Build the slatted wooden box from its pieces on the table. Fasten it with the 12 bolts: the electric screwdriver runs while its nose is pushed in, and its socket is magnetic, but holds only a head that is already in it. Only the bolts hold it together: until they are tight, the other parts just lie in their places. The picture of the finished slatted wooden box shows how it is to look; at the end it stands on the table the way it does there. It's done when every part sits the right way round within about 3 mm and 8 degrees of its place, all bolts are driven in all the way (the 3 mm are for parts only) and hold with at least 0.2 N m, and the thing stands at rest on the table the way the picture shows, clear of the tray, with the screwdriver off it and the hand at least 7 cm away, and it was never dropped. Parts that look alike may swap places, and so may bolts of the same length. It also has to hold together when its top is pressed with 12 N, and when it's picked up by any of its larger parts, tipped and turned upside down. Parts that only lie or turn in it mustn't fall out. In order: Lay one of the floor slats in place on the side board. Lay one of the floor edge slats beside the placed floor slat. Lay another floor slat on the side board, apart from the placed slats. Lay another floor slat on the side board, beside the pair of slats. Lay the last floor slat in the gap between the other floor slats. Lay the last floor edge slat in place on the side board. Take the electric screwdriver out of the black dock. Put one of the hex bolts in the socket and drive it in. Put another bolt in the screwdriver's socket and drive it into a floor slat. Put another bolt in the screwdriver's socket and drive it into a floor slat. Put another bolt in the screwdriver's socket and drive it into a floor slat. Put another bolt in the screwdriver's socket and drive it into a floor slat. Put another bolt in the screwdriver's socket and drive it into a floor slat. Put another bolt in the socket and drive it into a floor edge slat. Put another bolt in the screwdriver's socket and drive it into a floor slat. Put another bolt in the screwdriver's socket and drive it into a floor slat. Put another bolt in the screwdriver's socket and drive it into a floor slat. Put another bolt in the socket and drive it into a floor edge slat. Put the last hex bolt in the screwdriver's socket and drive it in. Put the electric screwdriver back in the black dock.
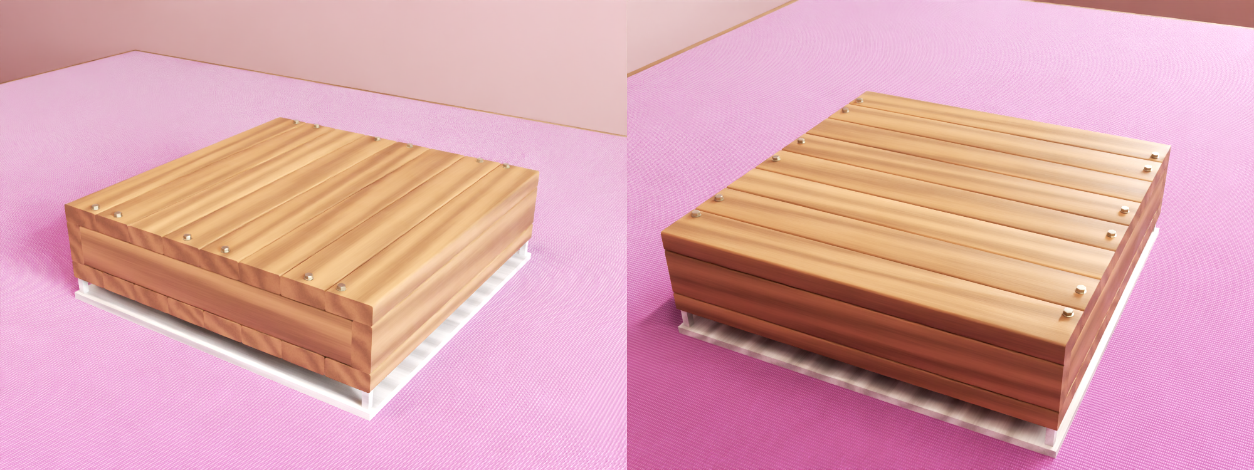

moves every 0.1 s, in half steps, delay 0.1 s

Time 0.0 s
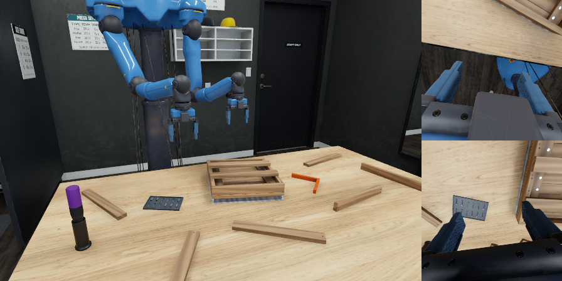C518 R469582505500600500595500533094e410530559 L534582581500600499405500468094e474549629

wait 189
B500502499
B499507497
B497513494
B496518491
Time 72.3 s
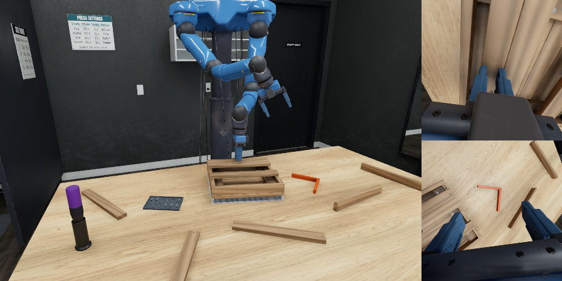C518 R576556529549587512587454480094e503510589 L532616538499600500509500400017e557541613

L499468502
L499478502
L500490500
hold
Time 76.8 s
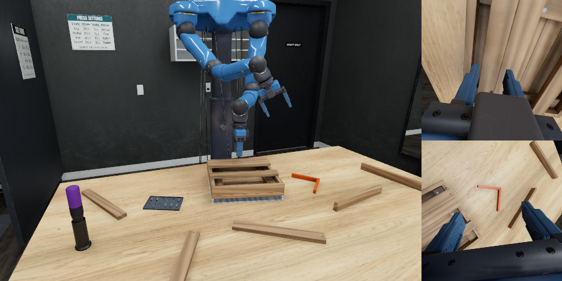C518 R576556530549587511587454480094e503510589 L532612539499600500509500400042e557542613

B497505498
B495512496
B492518493
B489524491
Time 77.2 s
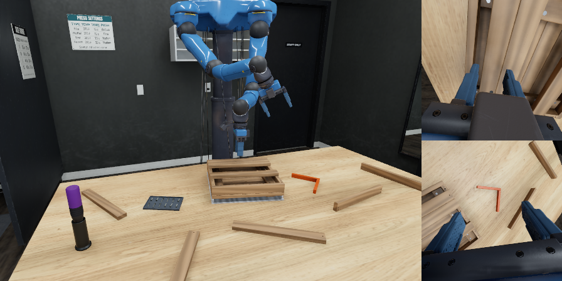C518 R578556530549586511586454479094e506510591 L534612540500600500508500400042e561542615

B486530490
B484535488
B483538486
B481541485
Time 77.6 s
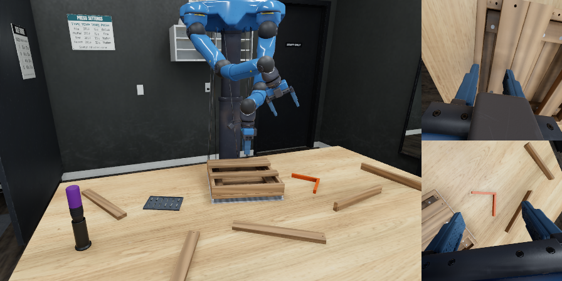C518 R591556536549587509585454475094e519510598 L547612547499600500504500400042e574542619

B480543484
B480544484
B480544484
B480544484
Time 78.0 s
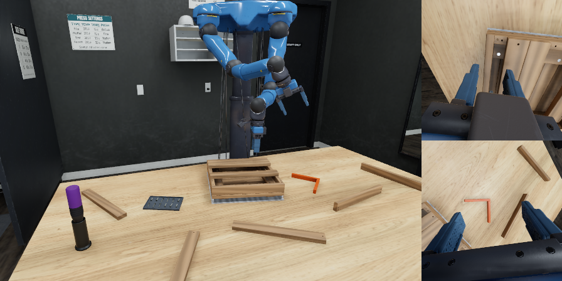C518 R602556540549587507584454471094e535510606 L559612553499600500500500400042e591542625

B481543485
B482540486
B483536487
B485532488
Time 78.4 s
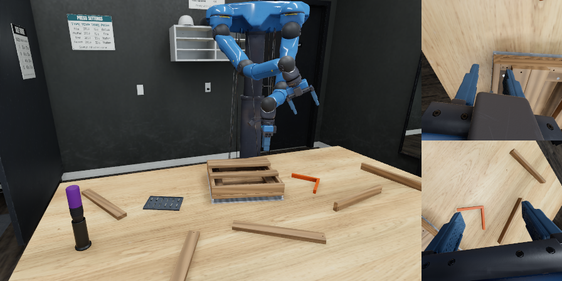C518 R615556543550587504583454468094e550510612 L572612559499600500495500400042e607542629

B487528490
B490521492
B493515494
B496509497
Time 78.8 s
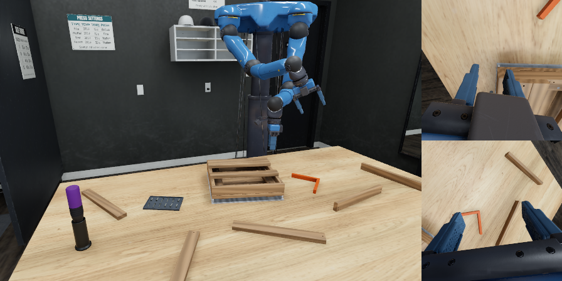C518 R622556545550587503582454466094e559510616 L580611562499600500493500400042e616542631

hold
hold
hold
hold
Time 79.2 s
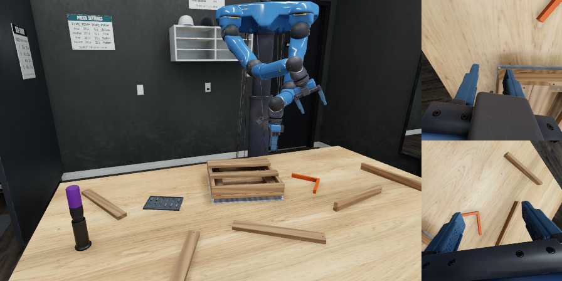C518 R622556545550587503582454465094e559510616 L579612562499600500492500400042e617542631

hold
hold
hold
hold
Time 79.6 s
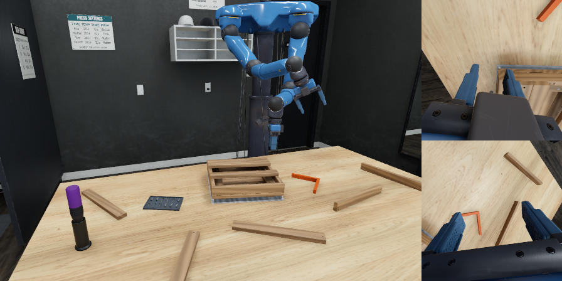C518 R622556545550587503582454466094e560510616 L580612562499600500492500400042e617542631

hold
hold
hold
hold
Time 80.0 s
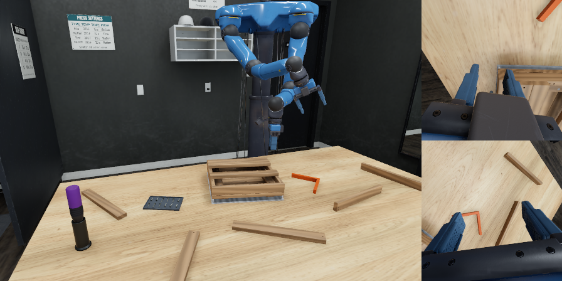C518 R622556545550587503582454466094e559510616 L580612562499600500492500400042e617542631

hold
R502502501 L500500500
R500512500e500512500 L500512500e500512500
R500526500e500528500 L500528500e500530500
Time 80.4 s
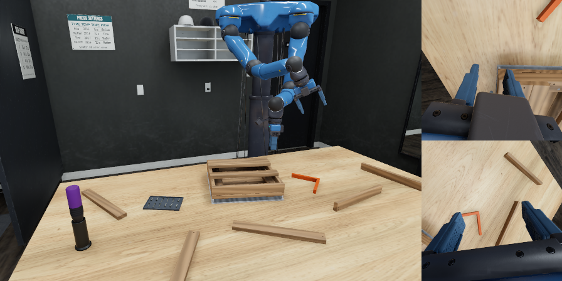C518 R622557545550587503582454466094e560511616 L580613562499600500492500400042e617543631

R500538500e500542500 L500540500e502542501
R500540500e500544500 L500540500e500544500
R500534500e500536500 L500534500e500536500
R500520500 L500518500
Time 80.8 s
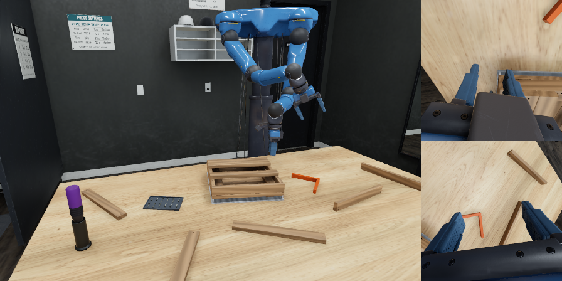C518 R622566545550587503582454466094e560520616 L580621562499600500492500400042e617552631

hold
hold
hold
hold
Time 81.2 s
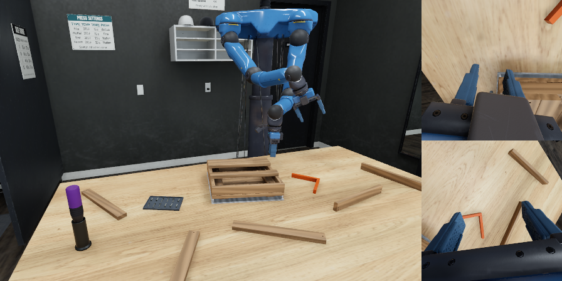C518 R622566545550587503582454466094e560520616 L580622562499600500492500400042e617552631

hold
hold
hold
hold
hold
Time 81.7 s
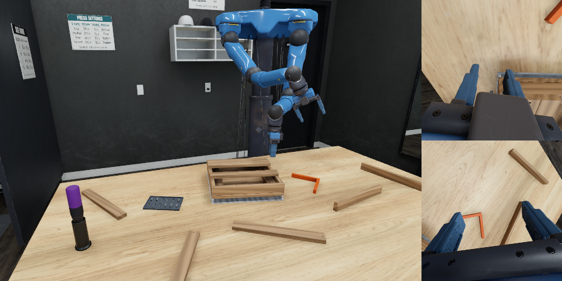C518 R622567545550587503582454466094e560520616 L580622562499600500492500400042e617552631

hold
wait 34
L503500503
L513498506498502499500
L531496509498506496500
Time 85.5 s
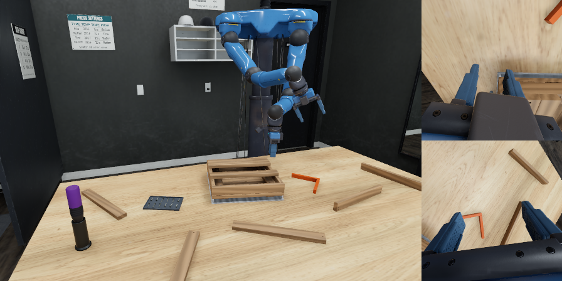C518 R622567545550587503582454466094e560520616 L580622562499600500492500400042e618552632

L553494517497510495500
L572492522495514493500
L592494525495516491500
L605494525493518489500
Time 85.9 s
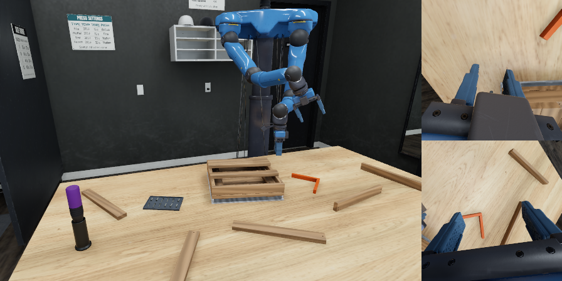C518 R622567545550587503582454466094e559520616 L597620566505600496482497402042e625556642

L606494518492520488500
L604494511493522487500
L605496507493522487500
L606496503493520487500
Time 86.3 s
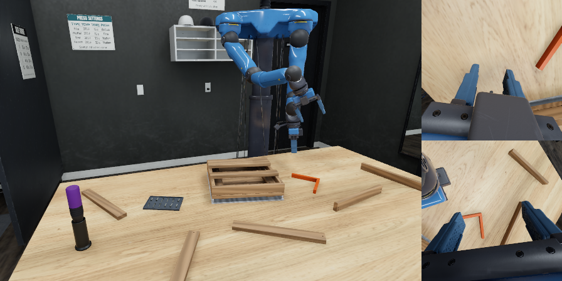C518 R622567545550587503582454466094e560520616 L620619569512599489466493406042e632559653

L608496500493520487500
L609498498493522487500
L610500494493522487500
L608502487490522487500
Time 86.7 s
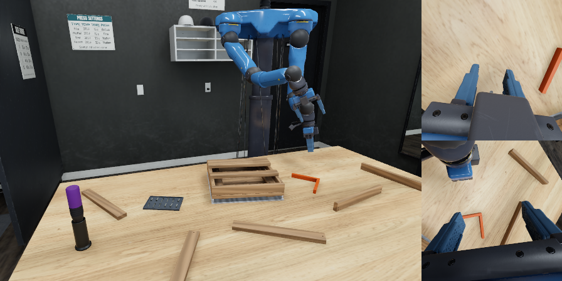C518 R622567545550587503582454466094e559520616 L641619569518597482452493412042e634559659

L607506481490522487500
L606506477493522487500
L602504469491522485500
L602506466490522487500
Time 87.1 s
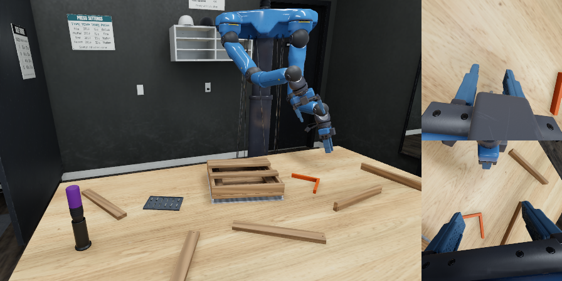C518 R622567545550587503582454466094e559520616 L667620564524593471436493424042e635559658

L601508463492522488500
L602510459493520487500
L599508454491520485500
L595508448490522487500
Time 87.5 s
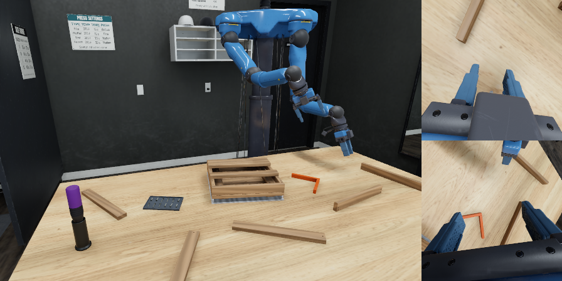C518 R622567545550587503582454466094e559520616 L687622556526589463425495434042e640558649

L595510446492522488500
L593510444493520489500
L580508449493516489500
L562506455493514492500
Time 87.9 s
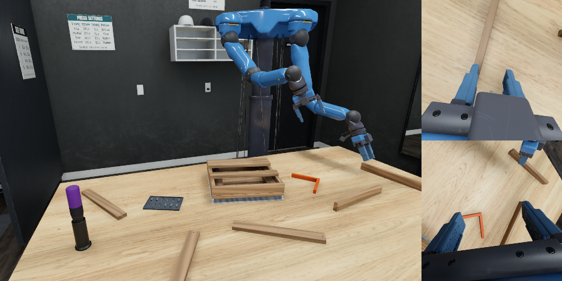C518 R622567545550587503582454466094e559520616 L707624545527584454415498447042e651553636

L540504466495510493500
R499498502 L523502480497506497500
L509502492498502499500
L503498497
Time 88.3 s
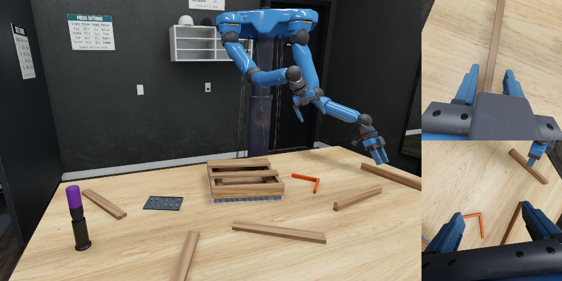C518 R622566545550587503582454466094e559520616 L715625539527582449412500452042e657550630

hold
hold
hold
hold
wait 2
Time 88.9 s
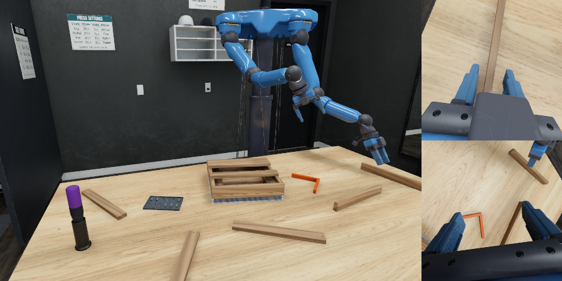C518 R622566545550587503582454466094e559520616 L715625539528582449412500452042e656550630

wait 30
L500504500
L497510500
L497516500
L500524500
L500528500
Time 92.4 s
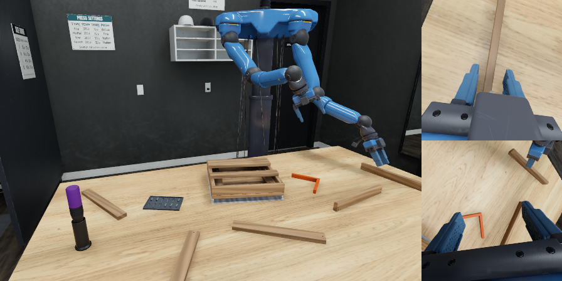C518 R622566545550587503582454466094e559520616 L715629539528582449412500452042e657549629

L500528500
L499522502
L500514500
L500508500
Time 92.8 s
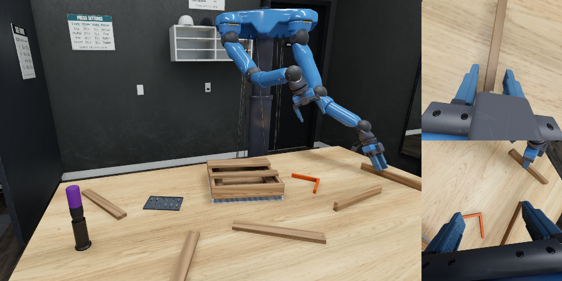C518 R622567545550587503582454466094e559520616 L715634539528582449412500452042e659547626

hold
hold
L500498500500500500460
L500498500500500500460
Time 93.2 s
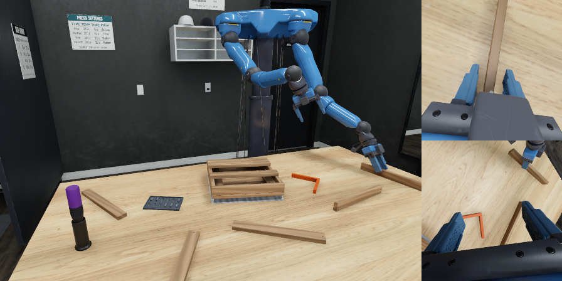C518 R622566545550587503582454466094e559520616 L715635538528582449412500452042e659547625

L500500500500500500460
L499500502500500500462
hold
hold
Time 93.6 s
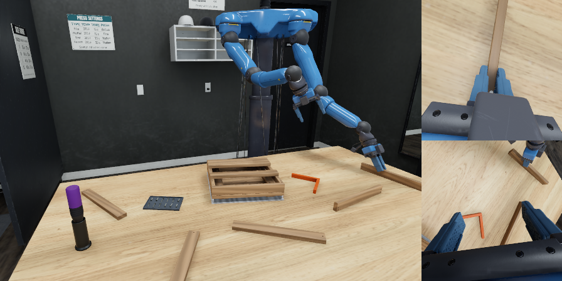C518 R622566545550587503582454466094e559520616 L715635539528582449412500452015e659547626

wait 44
R497500500500502500464 L500496500
R490500500502506504500 L500490500
R479502501502512510500 L498480499
R465504502505520517500 L497466500
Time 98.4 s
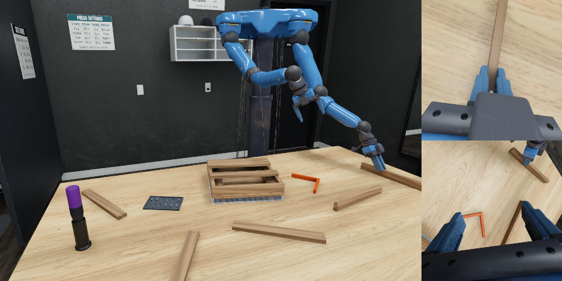C518 R621567545548588502582456462079e559522617 L715634538527582450412500452015e659548627

R452506505507528523500 L492454501498504496500
R442506505507534529500 L475452503496508489500
R435508507508538532500 L455454508495514481500
R431508506508540535500 L434460511493520471500
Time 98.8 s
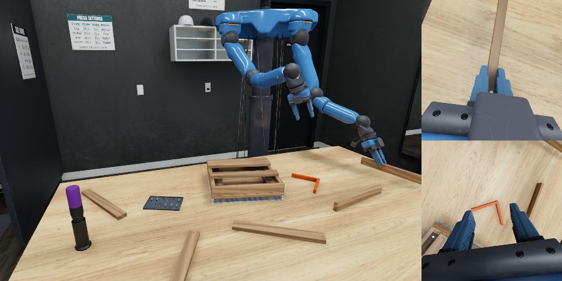C518 R608569546528596498576477439058e558525619 L709623539531579446410506458015e651553636

R434508506509538533500 L420466513490524464500
R441506506507534529500 L410470513490528458500
R451504504506528525500 L405472513488530457500
R466504504503520518500 L399474514488530457500
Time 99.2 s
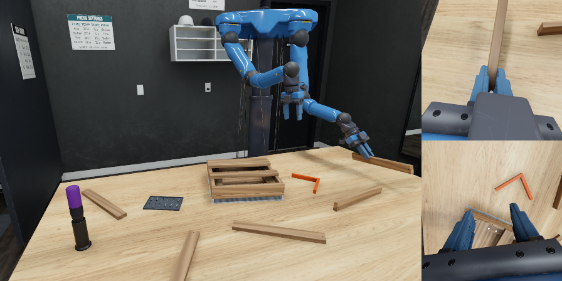C518 R595570547505600499560496420058e558525619 L690616542540564434408531475015e638558653

R480500502504512511500 L399474514490530458500
L403474515489528460500
L409476514489528463500
L412476514489528463500
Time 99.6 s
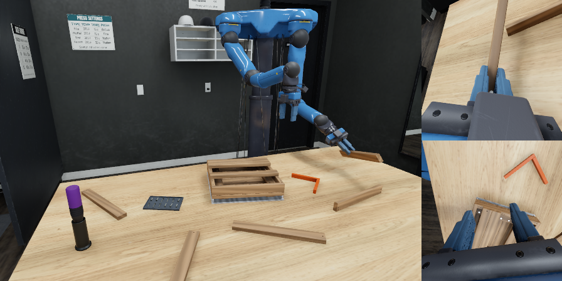C518 R592570547500600501556500417058e559524619 L671611545542548422417554489015e633559667

L413474512490526461500
L412474511490526461500
R499500502 L409472511490528461500
L402472514490530458500
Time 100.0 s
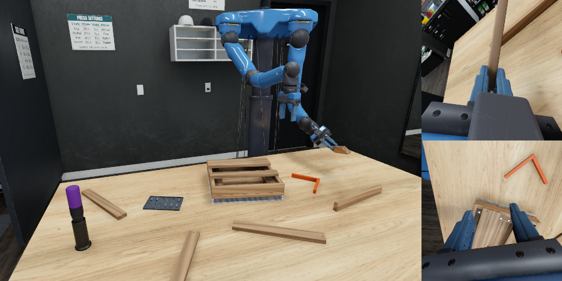C518 R592570547500600501556500417058e559524619 L651606548536530412434575499015e635558675

L395472513488530457500
L391474515488530457500
L392472516490530458500
L395472516490530458500
